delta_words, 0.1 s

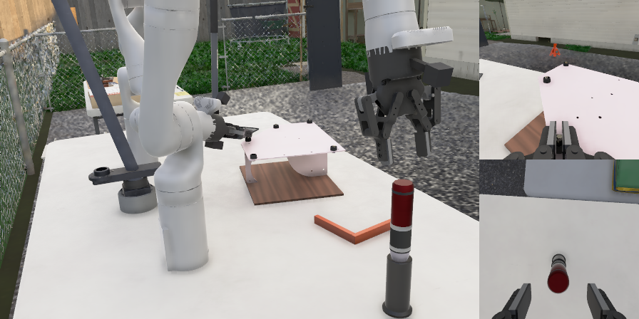R 230 224 675, 9 97 -21, -93 0 -37, 60. L -12 353 1281, 69 33 65, 69 -1 -73, 6. Camera 510, -2 32 95, 100 6 0

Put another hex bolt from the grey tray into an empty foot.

R right 0 L right 0 close 6
